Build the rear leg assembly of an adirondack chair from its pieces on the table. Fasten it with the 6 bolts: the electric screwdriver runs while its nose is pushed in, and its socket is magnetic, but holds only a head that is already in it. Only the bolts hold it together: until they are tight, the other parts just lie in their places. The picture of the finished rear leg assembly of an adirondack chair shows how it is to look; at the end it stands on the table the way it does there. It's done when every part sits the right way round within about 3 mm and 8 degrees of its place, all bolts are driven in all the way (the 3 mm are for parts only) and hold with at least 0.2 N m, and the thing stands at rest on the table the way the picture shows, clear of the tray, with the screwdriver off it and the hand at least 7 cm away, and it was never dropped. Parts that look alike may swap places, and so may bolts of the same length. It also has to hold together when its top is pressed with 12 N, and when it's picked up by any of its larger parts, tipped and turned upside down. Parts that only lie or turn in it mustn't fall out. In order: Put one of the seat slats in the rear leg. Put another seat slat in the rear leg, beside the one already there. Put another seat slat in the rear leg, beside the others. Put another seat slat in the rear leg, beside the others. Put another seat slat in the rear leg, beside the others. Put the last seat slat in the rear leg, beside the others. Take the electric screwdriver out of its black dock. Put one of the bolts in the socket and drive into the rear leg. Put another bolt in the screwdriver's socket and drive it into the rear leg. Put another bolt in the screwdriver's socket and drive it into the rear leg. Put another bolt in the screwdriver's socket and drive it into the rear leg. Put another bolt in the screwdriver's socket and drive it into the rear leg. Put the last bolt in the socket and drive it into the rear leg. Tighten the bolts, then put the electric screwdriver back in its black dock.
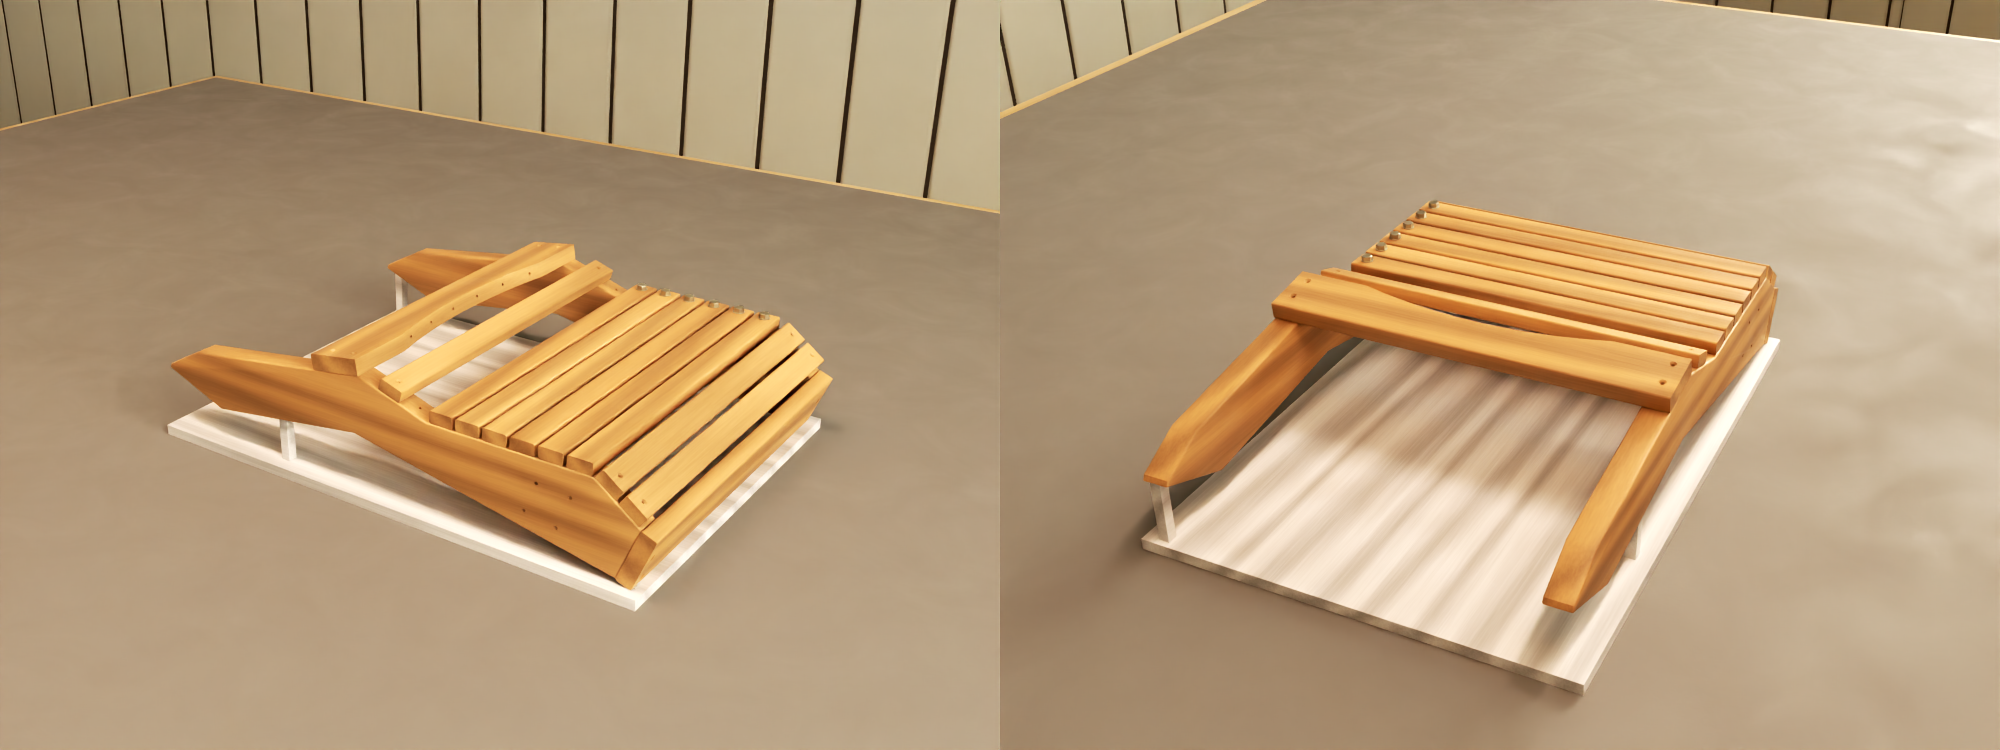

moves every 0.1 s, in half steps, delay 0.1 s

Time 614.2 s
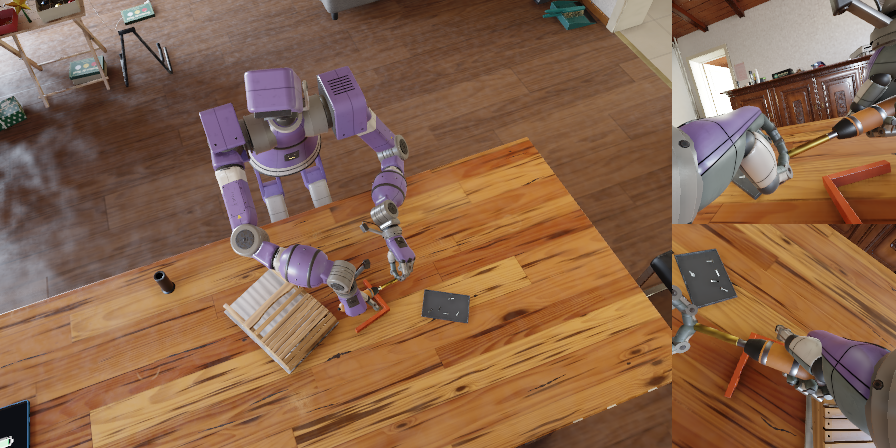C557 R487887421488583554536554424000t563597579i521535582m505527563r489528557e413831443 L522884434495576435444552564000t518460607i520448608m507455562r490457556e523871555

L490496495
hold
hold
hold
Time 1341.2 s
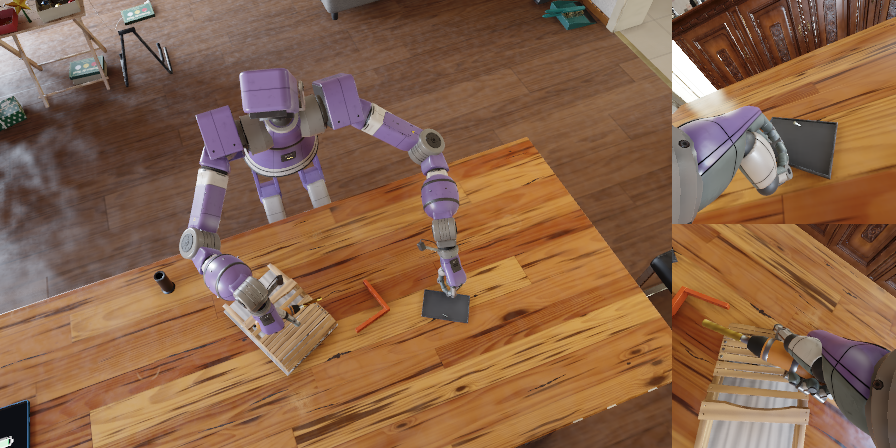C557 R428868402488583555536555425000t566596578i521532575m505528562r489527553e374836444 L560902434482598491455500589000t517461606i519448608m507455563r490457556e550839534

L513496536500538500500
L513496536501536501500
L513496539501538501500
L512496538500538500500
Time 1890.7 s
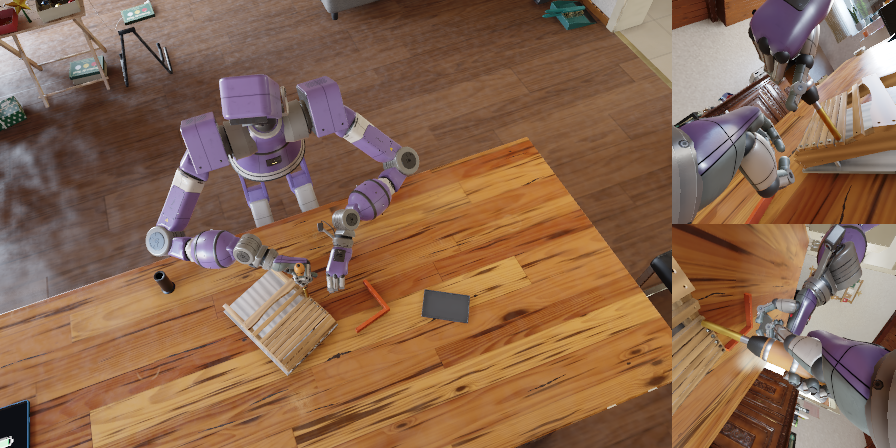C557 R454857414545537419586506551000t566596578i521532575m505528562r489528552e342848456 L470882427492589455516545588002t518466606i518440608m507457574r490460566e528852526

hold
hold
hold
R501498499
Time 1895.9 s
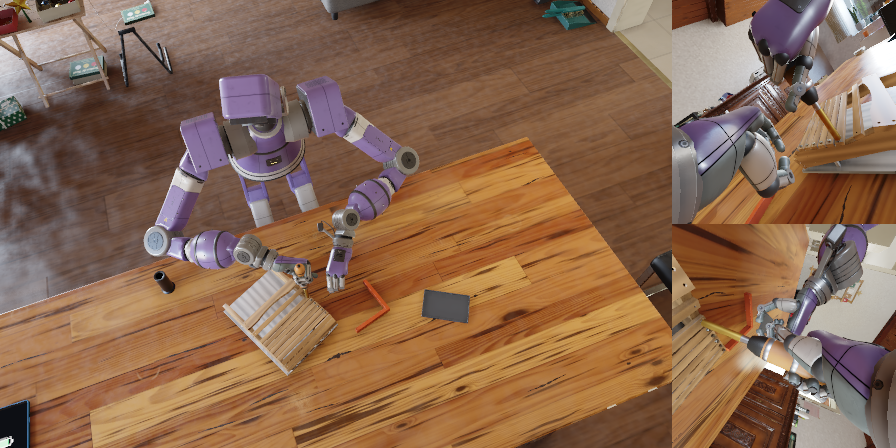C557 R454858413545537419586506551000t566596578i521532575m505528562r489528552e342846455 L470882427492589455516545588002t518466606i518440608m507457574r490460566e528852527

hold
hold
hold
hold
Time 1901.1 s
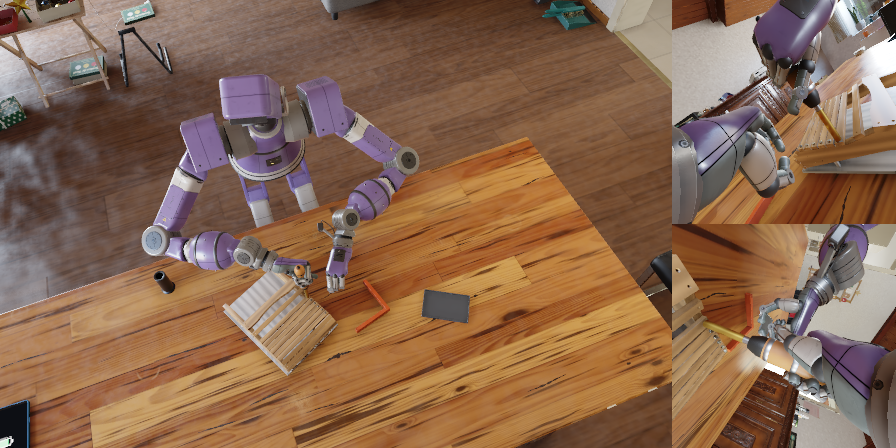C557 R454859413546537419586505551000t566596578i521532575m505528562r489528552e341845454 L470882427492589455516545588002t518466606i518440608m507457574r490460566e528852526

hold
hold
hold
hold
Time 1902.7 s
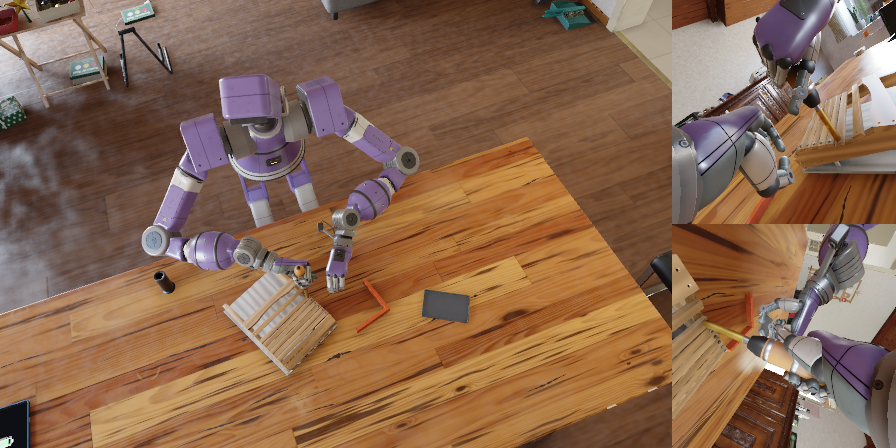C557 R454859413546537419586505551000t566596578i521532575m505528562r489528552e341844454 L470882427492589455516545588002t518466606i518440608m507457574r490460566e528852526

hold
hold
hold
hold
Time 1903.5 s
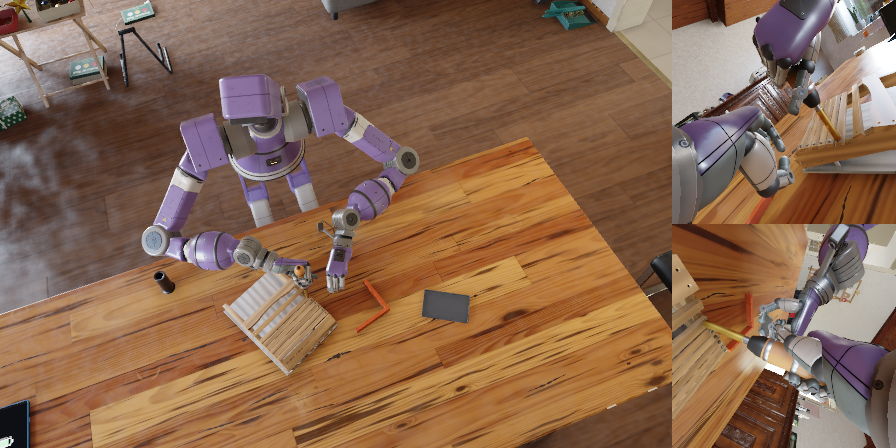C557 R454859413546537419586505551000t566596578i521532575m505528562r489528552e341844454 L470882427492589455516545588002t518466606i518440608m507457574r490460566e528852526

hold
hold
hold
hold
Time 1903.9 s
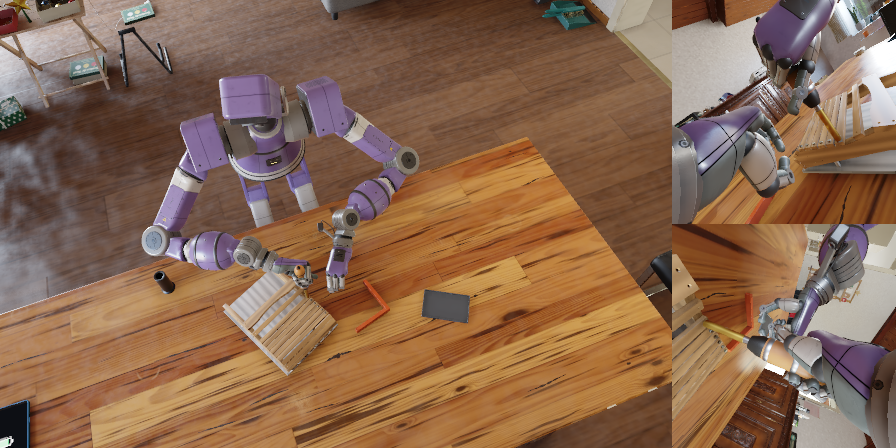C557 R454859413546537419586505551000t566596578i521532575m505528562r489528552e341844454 L470882427492589455516545588002t518466606i518440608m507457574r490460566e528852526

hold
hold
hold
hold
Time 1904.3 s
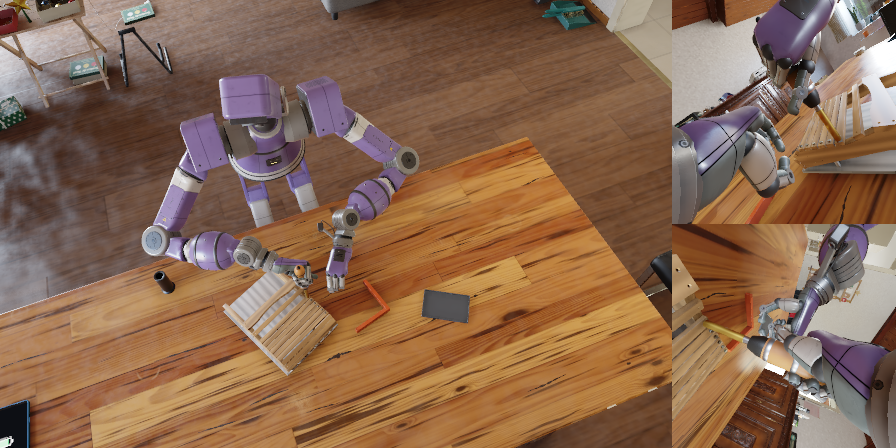C557 R454859413546537419586505551000t566596578i521532575m505528562r489528552e341844454 L470882427492589455516545588002t518466606i518440608m507457574r490460566e528852526

hold
hold
hold
hold
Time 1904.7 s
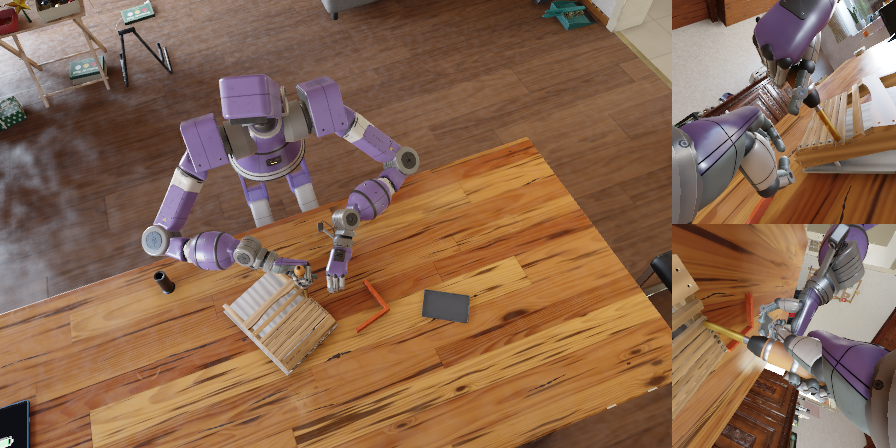C557 R454859413546537419586505551000t566596578i521532575m505528562r489528552e341844454 L470882427492589455516545588002t518466606i518440608m507457574r490460566e528852526

hold
hold
hold
hold
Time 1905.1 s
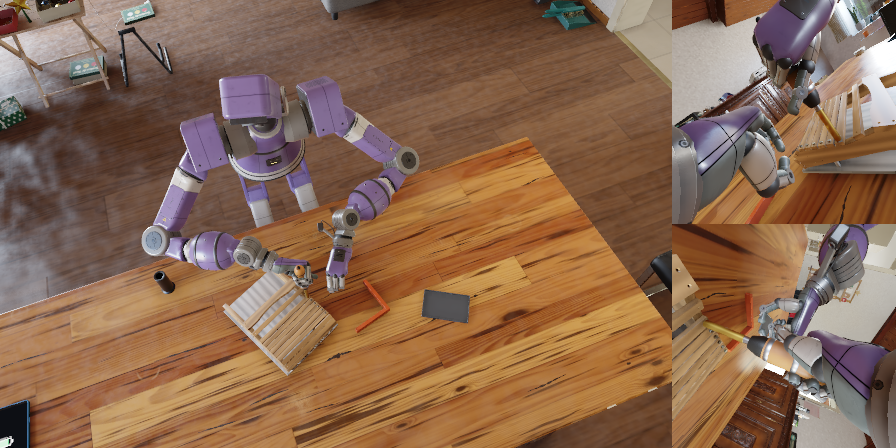C557 R454859413546537419586505551000t566596578i521532575m505528562r489528552e341844454 L470882427492589455516545588002t518466606i518440608m507457574r490460566e528852526

R500502500
R499498501
R499496501
R499496501
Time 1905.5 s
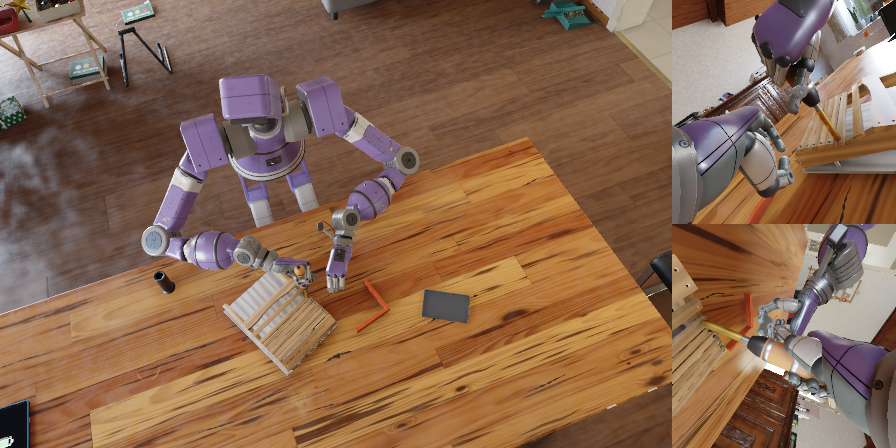C557 R454858413546537419586505551000t566596578i521532575m505528562r489528552e341844454 L470882427492589455516545588002t518466606i518440608m507457574r490460566e528852526

R499494501
R499492501
R500490500
R500488500
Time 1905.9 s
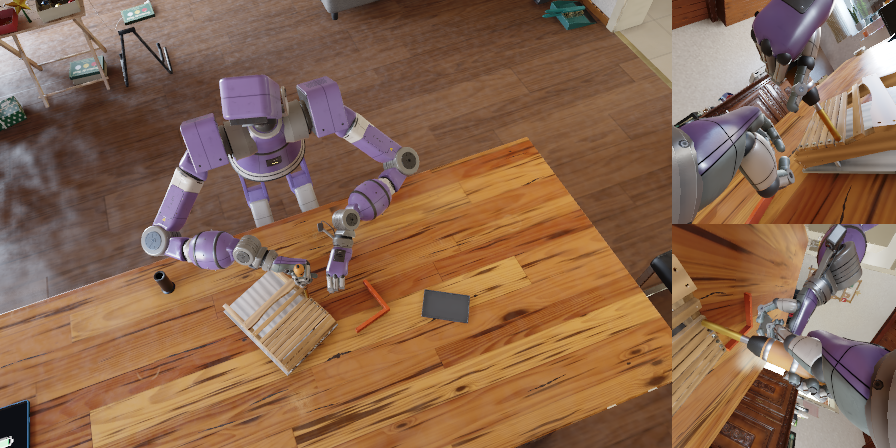C557 R454858413546537419586505551000t566596578i521532575m505528562r489528552e340844454 L470882427492589455516545588002t518466606i518440608m507457574r490460566e528852526

hold
hold
hold
hold
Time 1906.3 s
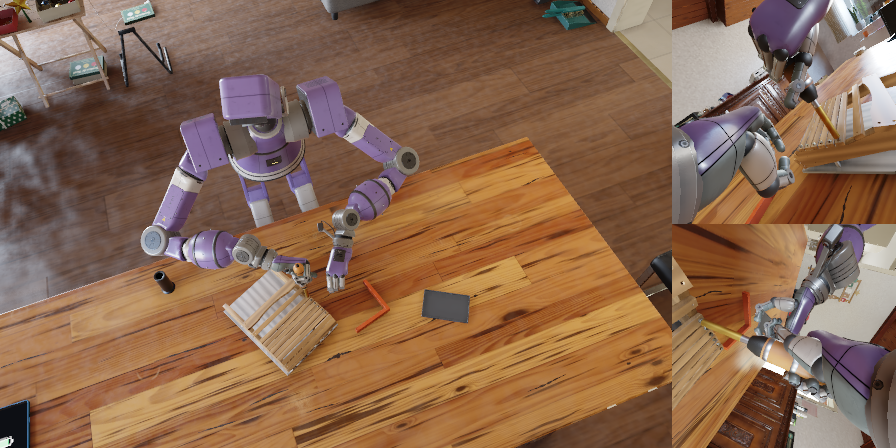C557 R454856413546536419586505551000t566596578i521532575m505528562r489528552e340844454 L470882427492589455516545588002t518466606i518440608m507457574r490460566e528852526

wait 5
R501498501
R500492500
R500482500
R499478501
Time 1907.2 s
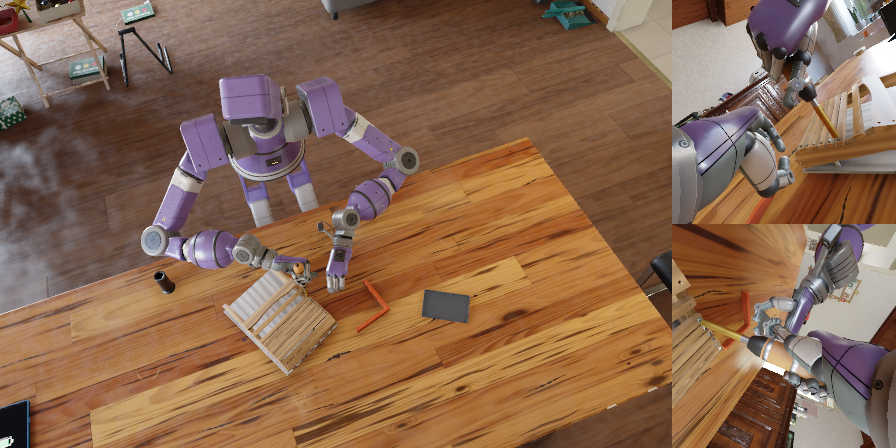C557 R454855413546536419586505551000t566596578i521532575m505528562r489528552e340844454 L470882427492589455516545588002t518466606i518440608m507457574r490460566e528852526

R499480501
R500488500
hold
R500498500
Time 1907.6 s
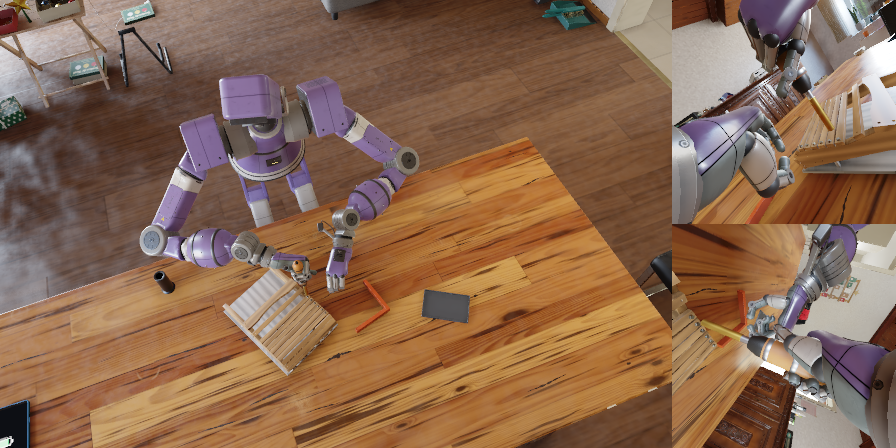C557 R454852413546536419586505551000t566596578i521532575m505528562r489528552e341842452 L470882427492589455516545588002t518466606i518440608m507457574r490460566e528852526

hold
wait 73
Re505516509
Re513538521
Re518550527
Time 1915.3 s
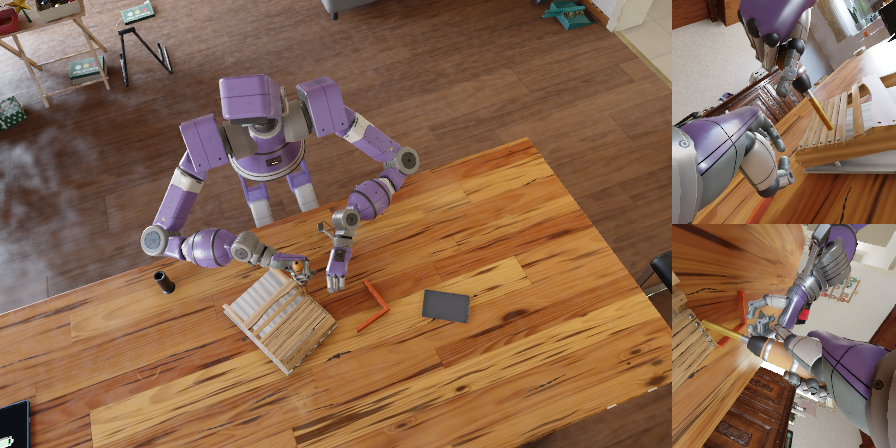C557 R454852413546536419586505551000t566596578i521532575m505528562r489528552e342846454 L470882427492589455516545588002t518466606i518440608m507457574r490460566e528852526

Re524552530
Re528554531
Re529550533
hold
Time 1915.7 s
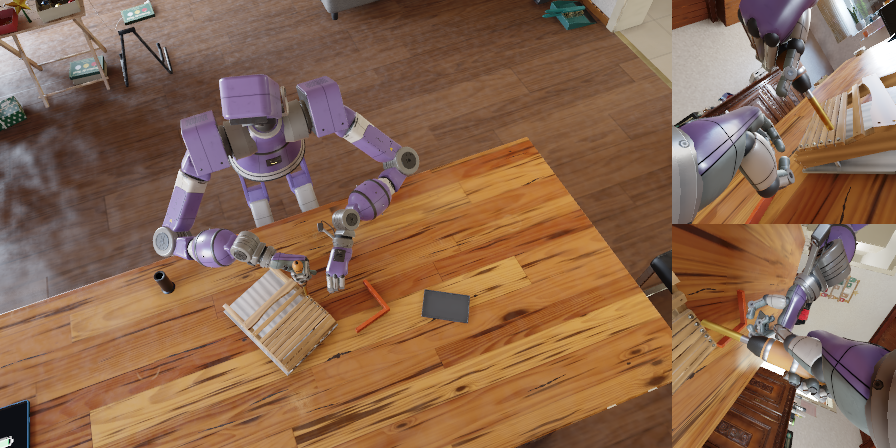C557 R454852413546536419586505551000t566596578i521532575m505528562r489528552e347856461 L470882427492589455516545588002t518466606i518440608m507457574r490460566e528852526

hold
hold
hold
hold
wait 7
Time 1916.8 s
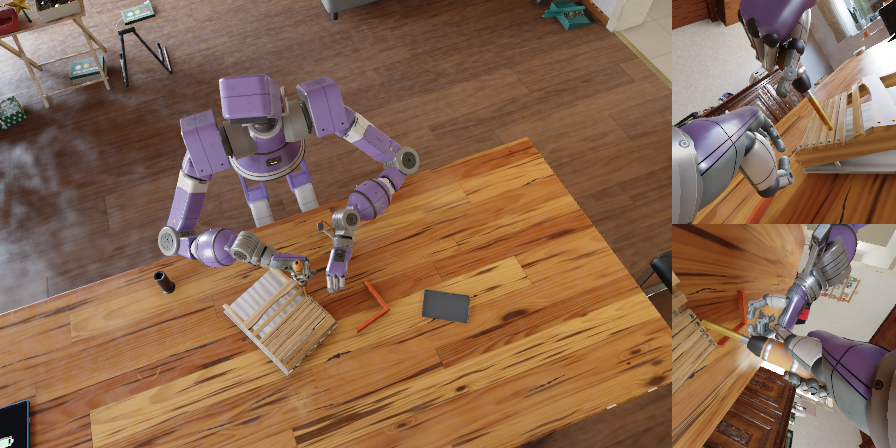C557 R454852413546536419586505551000t566596578i521532575m505528562r489528552e348857462 L470882427492589455516545588002t518466606i518440608m507457574r490460566e528852527

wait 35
R503500497
R515504490
R525508480
R531512478
R527514479
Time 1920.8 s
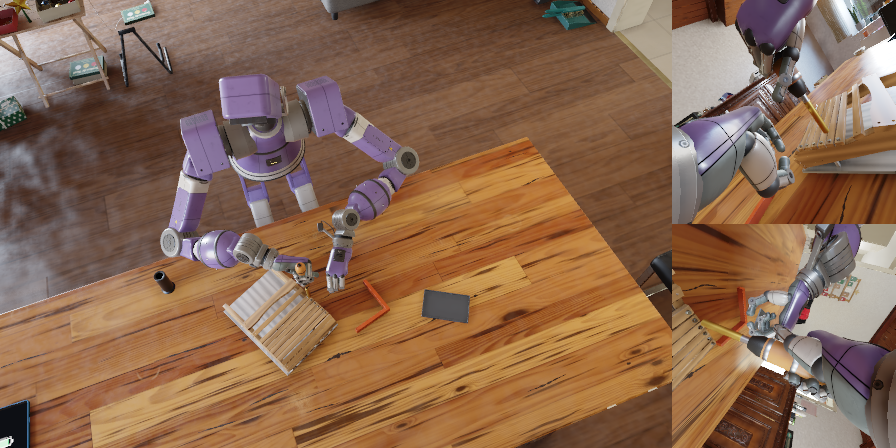C557 R457853410546536419586505551000t566596578i521532575m505528562r489528552e352858460 L470882427492589455516545588002t518466606i518440608m507457574r490460566e528852526

R516512488500500500500
R504512496
R500508500
hold
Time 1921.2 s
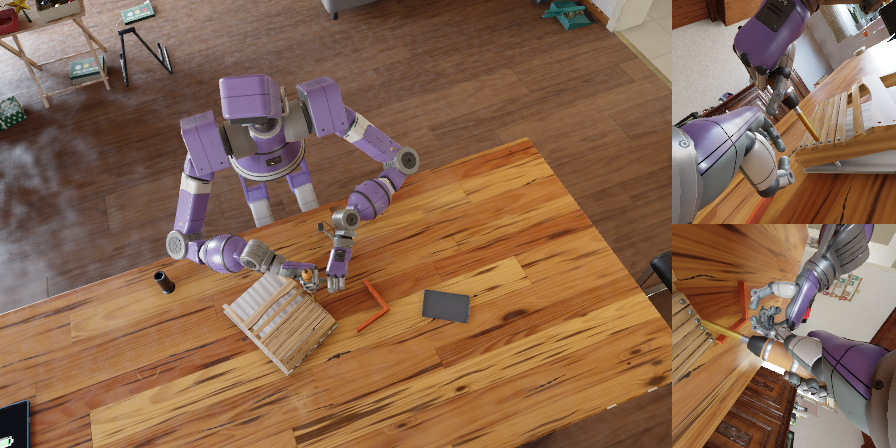C557 R460856408546536419586505551000t566596578i521532575m505528562r489528552e354858459 L470882427492589455516545588002t518466606i518440608m507457574r490460566e528852526

hold
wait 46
R499502501
R496506501
R496506501
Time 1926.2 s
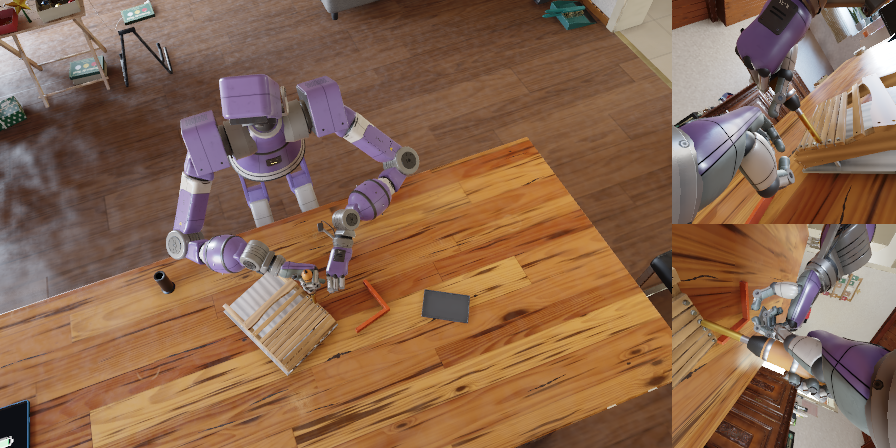C557 R460857408546536419586505551000t566596578i521532575m505528562r489528552e354859460 L470882427492589455516545588002t518466606i518440608m507457574r490460566e528852527

R499504501
R500504500
hold
hold
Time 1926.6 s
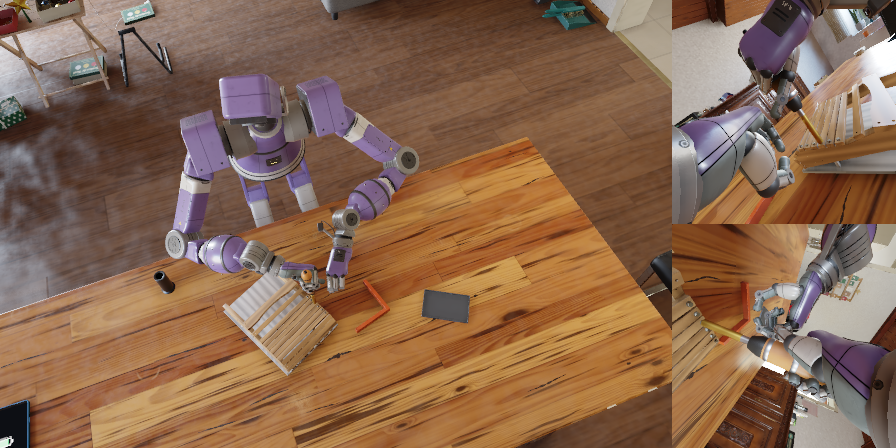C557 R460857408546536419586505551000t566596578i521532575m505528562r489528552e353859460 L470882427492589455516545588002t518466606i518440608m507457574r490460566e528852527

R500502500
hold
R500500500
hold
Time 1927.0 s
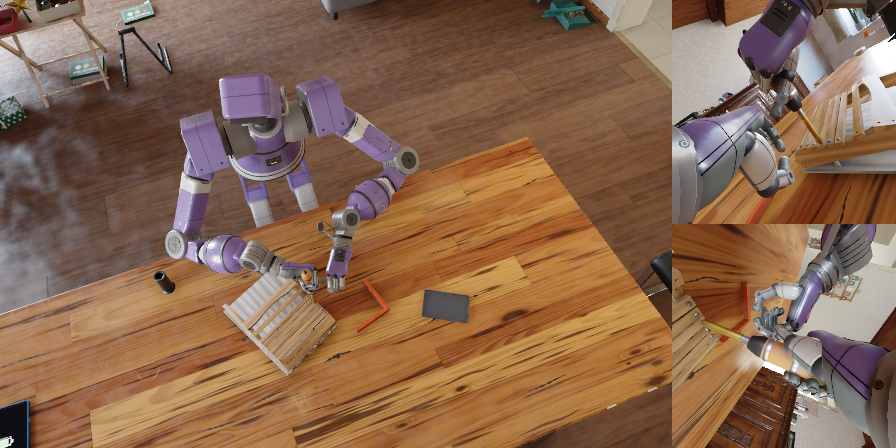C557 R460857408546536419586505551000t566596578i521532575m505528562r489528552e353859460 L470882427492589455516545588002t518466606i518440608m507457574r490460566e528852527

R501500501
R500500503
R499500501
hold
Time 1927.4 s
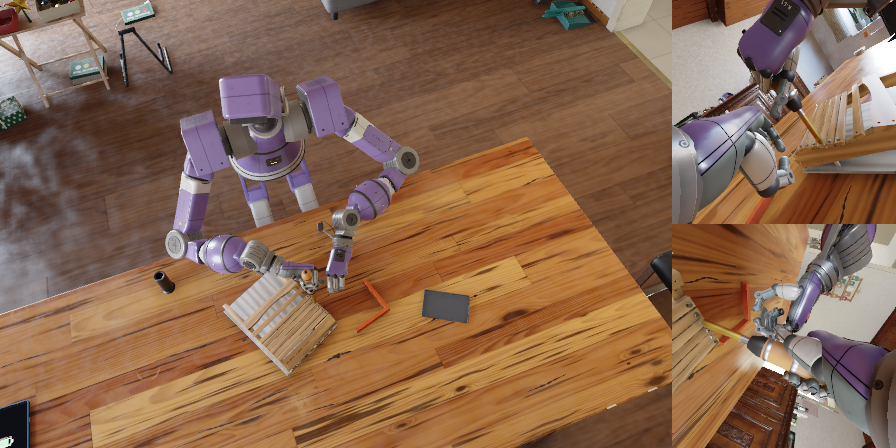C557 R460857408546536419586505551000t566596578i521532575m505528562r489528552e353859460 L470882427492589455516545588002t518466606i518440608m507457574r490460566e528852527

hold
hold
hold
hold
